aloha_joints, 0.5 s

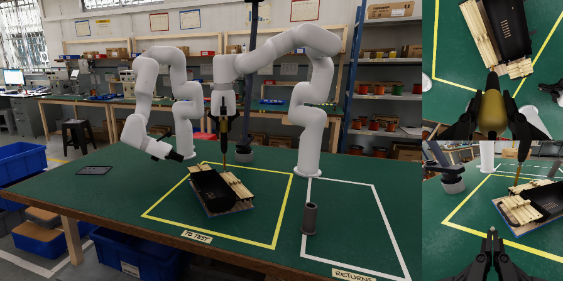R joints 4 10 -25 151 48 82 -167, 287 -243 85, -28 86 -42, 95 31 0, 2. L joints 33 -12 20 123 4 69 -109, 299 -9 262, 0 1 -100, 34 -94 -1, 35. Camera 1280 342 530, -88 -37 -30, -38 92 -2
[0.578, -0.206, 0.354, 2.145, 0.068, 1.204, -1.898, 0.39, 0.076, 0.174, -0.443, 2.630, 0.844, 1.424, -2.909, 0.02]

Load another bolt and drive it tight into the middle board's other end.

[0.620, -0.031, 0.426, 1.875, 0.010, 1.305, -1.817, 0.00, 0.076, 0.174, -0.443, 2.630, 0.844, 1.424, -2.909, 0.00]
